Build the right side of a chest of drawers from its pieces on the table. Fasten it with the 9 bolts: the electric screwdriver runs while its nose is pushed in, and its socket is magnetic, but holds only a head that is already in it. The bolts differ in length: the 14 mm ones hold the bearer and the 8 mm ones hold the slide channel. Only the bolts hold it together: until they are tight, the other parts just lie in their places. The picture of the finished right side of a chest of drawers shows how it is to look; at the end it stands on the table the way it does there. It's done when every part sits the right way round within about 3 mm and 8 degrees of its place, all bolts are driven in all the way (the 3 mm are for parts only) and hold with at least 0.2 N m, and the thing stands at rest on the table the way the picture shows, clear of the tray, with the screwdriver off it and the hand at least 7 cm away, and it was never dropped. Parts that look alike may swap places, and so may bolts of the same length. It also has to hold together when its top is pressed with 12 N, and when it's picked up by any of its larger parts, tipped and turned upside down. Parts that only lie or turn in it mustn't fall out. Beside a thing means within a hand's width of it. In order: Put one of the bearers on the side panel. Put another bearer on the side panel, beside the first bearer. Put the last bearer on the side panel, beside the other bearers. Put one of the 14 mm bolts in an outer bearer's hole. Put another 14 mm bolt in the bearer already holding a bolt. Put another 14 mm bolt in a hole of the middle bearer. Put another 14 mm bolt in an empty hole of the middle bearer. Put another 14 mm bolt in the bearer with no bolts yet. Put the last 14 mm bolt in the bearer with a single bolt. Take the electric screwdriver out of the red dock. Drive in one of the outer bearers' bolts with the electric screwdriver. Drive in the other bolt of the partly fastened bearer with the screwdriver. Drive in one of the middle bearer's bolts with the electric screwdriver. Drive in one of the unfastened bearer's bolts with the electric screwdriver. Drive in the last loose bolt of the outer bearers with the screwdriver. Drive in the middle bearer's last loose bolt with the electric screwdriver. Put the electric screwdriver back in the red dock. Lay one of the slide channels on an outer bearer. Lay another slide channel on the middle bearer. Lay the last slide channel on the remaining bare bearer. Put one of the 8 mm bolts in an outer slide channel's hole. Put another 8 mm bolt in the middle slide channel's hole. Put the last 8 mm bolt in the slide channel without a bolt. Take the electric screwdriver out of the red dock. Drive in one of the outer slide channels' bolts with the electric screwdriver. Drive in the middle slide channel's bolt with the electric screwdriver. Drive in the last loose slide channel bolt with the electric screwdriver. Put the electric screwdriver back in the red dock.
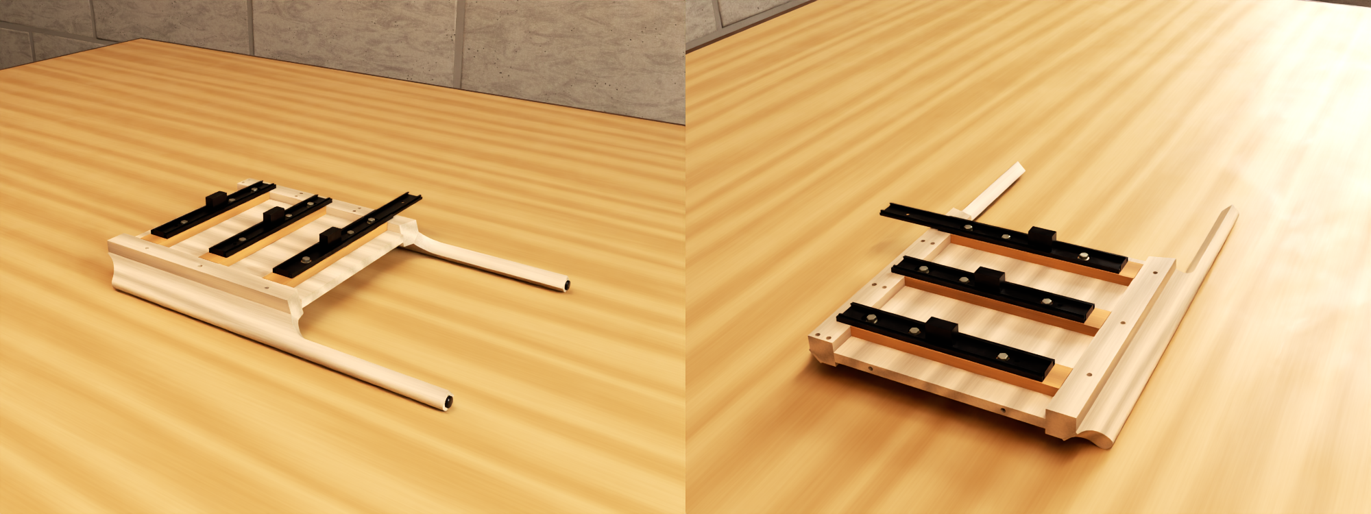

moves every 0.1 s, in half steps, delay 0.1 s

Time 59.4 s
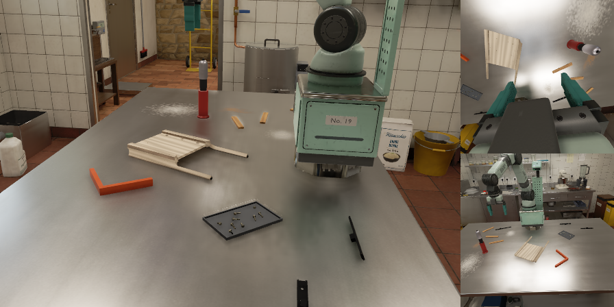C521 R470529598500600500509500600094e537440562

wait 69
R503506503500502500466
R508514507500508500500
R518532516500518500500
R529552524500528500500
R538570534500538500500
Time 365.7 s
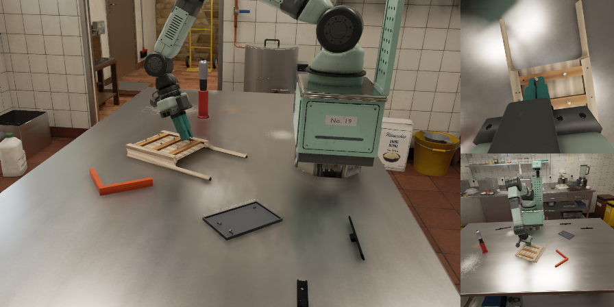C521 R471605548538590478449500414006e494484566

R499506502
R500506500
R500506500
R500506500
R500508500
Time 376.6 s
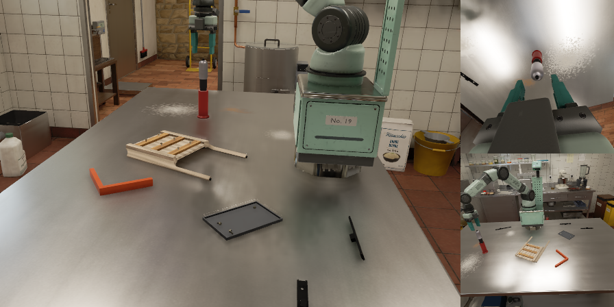C521 R475555648500600500404500528055e522464590

R500562500
R500568500
R500568500
R500562500
R500550500
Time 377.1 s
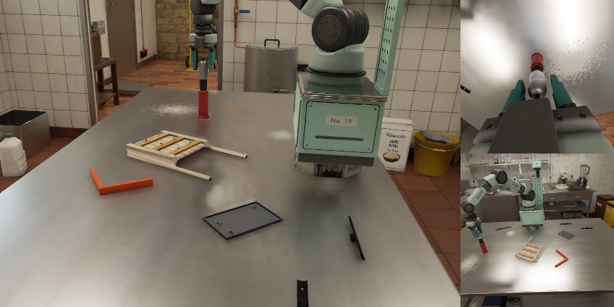C521 R475572648501600499404501528054e519470594

R502536501
R502520501
hold
R500502500
hold
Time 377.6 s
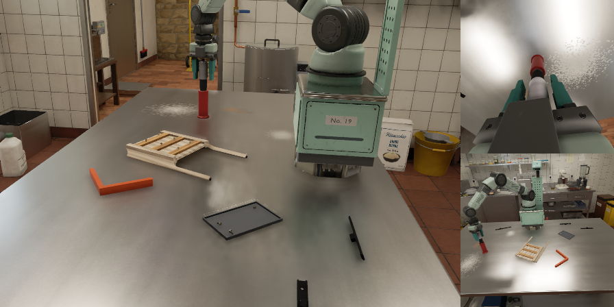C521 R475579649500600500404501528054e517474596

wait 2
R500500500500500500460
R500500500500500500460
R500500500500500500460
R500500500500500500463
hold
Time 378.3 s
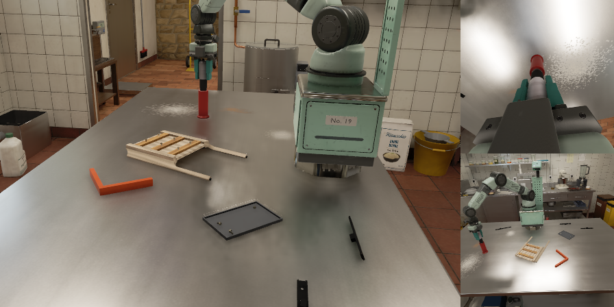C521 R475579649500600500404500528035e517474596

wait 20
R500490500
R500476500
R497450501
R497426501e509468478
R499410502
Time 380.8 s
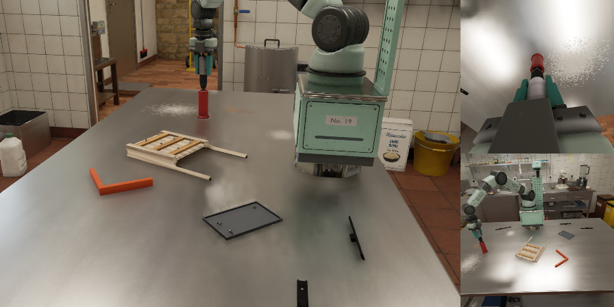C521 R475572649500600500404501528035e518472595

R503410499
R503406499500502500500
R498410495500506500500
R483436467500522500500
R467470431500544500500
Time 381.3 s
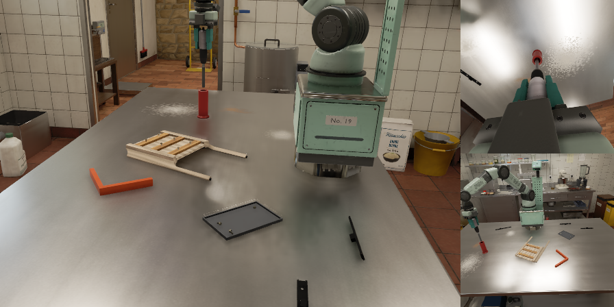C521 R475549648500600500405500531035e523462589

R456496403500558500500
R456506399501560498500
R459510396498562499500
R464512402498562499500
R465516402500562500500
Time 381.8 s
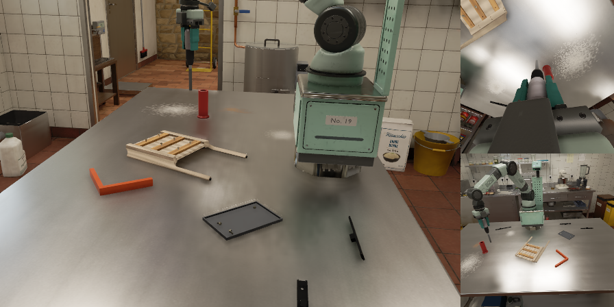C521 R464549623500600500434500575035e518456573

R463522397500562500500e474498430
R464522400500560500500
R464520402500560500500
R464522400500562500500
R466524401498562499500
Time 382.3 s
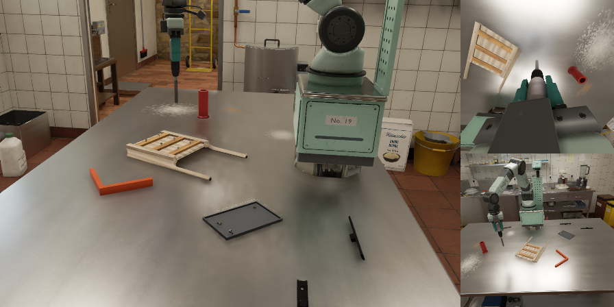C521 R455554596500600500484500599035e513455556

R469528404498560499500
R471532405500560500500
R472536407500556500500
R477532418500550500500
R483526440500538500500
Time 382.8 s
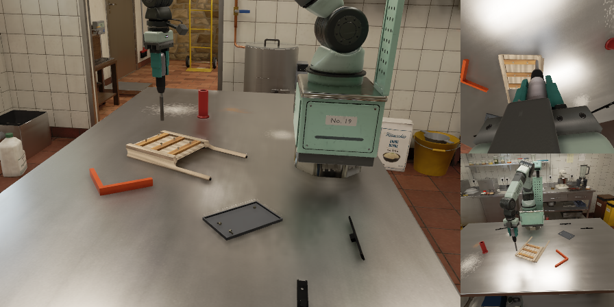C521 R447563571501600500536500593035e507459540

R488518461500524500500
R493508480500514500500
R498500493
hold
hold
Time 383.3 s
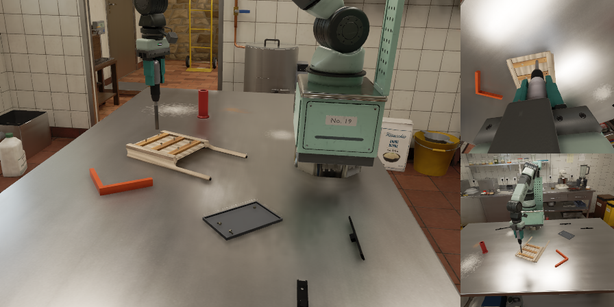C521 R445566564501600500551499586035e505462533

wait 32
R500500500e498502493
R503504497
R507506494
R507506494
R504508495
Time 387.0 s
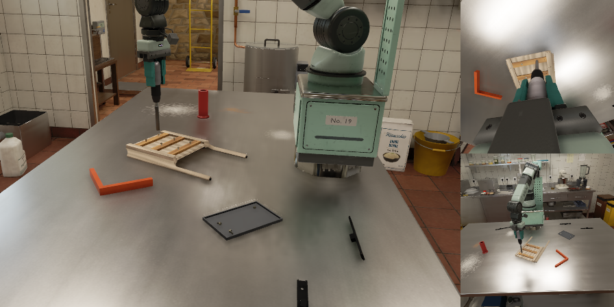C521 R446567563501600500551499586035e505462532

R501510496
R501510498
R501508498
R500508500
R500506500
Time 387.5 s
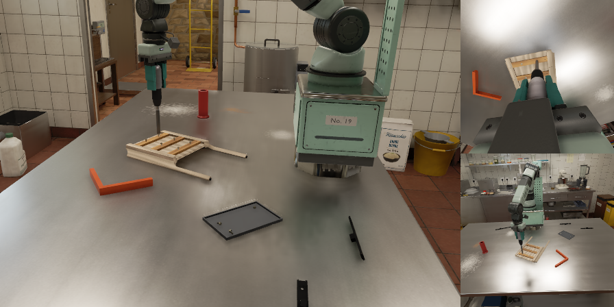C521 R446570563501600500551500586035e504463532

R500510500
R500512500
R500512500
R500514500
R500514500
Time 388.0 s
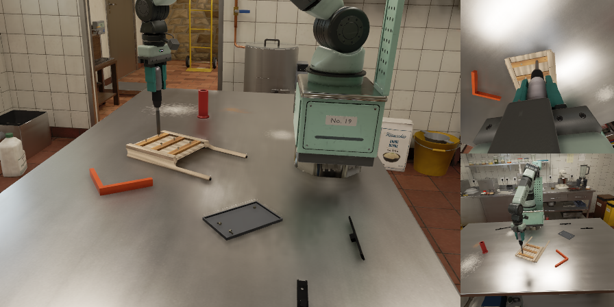C521 R446571563501600500551499586035e504464532

R500512500499500502500
hold
R500512500
hold
R500514500
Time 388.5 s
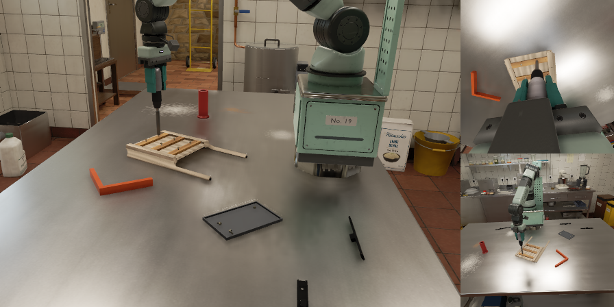C521 R446572563501600500551499586035e503464532

hold
hold
hold
R502514501
hold
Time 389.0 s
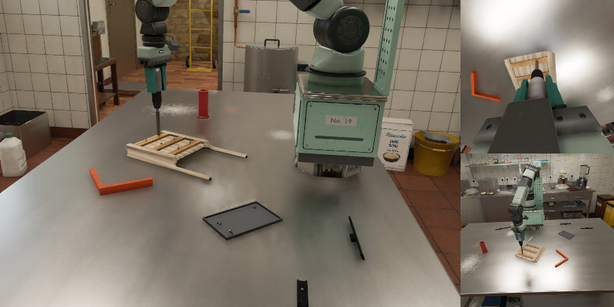C521 R446572563501600500551499586035e503464532

hold
hold
R500514500
hold
hold
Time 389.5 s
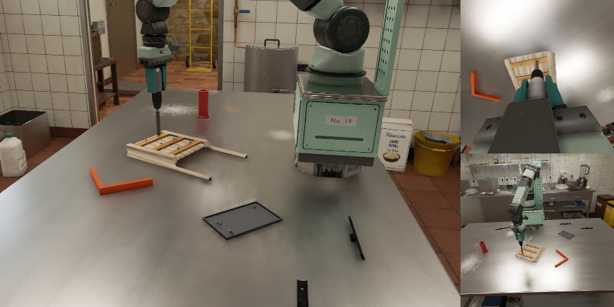C521 R446572563501600500551500586035e503464532

hold
hold
hold
hold
R500514500
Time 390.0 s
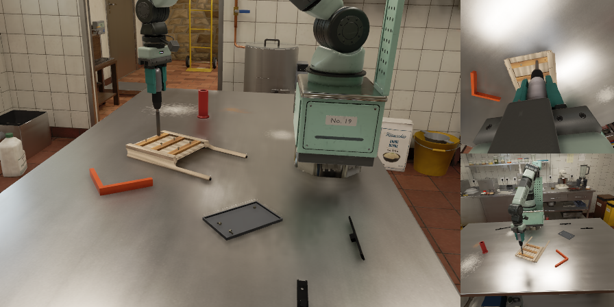C521 R446572563501600500551500586035e503464532

hold
hold
hold
hold
hold
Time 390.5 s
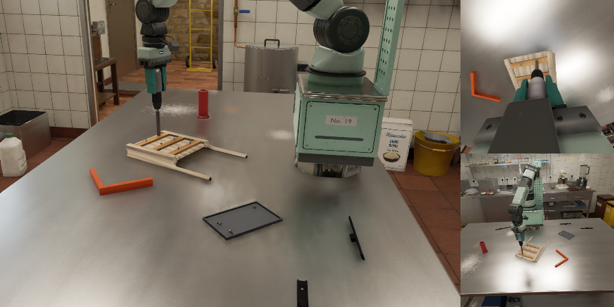C521 R446572563501600500551500586035e503465532

hold
hold
R500514500
hold
hold
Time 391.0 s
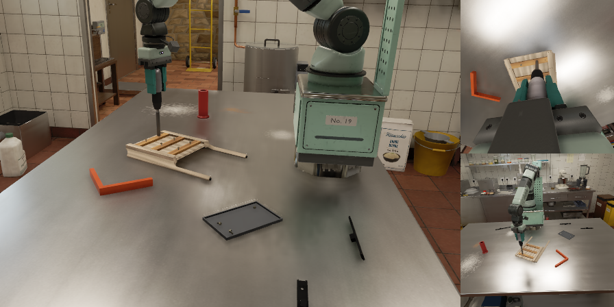C521 R446572563501600500551500586035e503465532

hold
hold
hold
hold
hold
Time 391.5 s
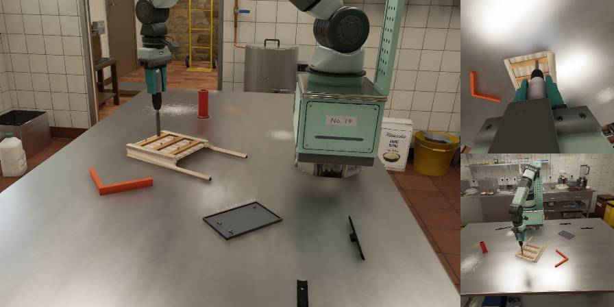C521 R446573563501600500551500586035e503465532

R501512498
hold
R500512500
hold
R500514500
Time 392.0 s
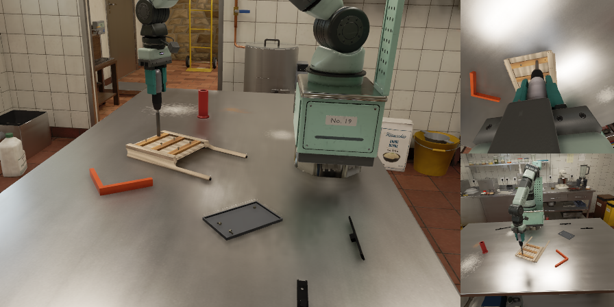C521 R446573563501600500551499586035e503465532

hold
hold
hold
hold
hold
